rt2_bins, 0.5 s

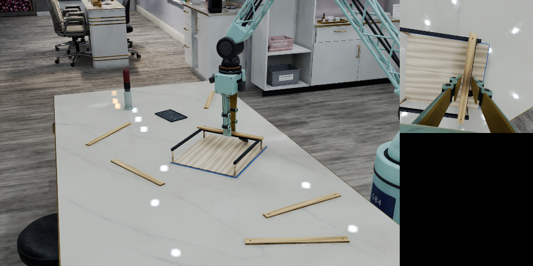R 528 -485 82, 0 0 -100, -70 -71 0, 33. Base. Camera 1134 1190 786, -25 -89 -38, -96 28 -1

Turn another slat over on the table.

0 125 129 161 128 128 98 208 128 128 128
